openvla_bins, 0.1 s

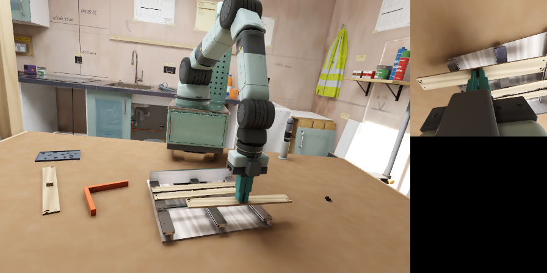R 99 159 642, -11 96 27, -96 -3 -27, 7. Camera 1160, 11 -96 -27

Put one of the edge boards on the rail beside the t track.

117 130 121 129 123 126 0
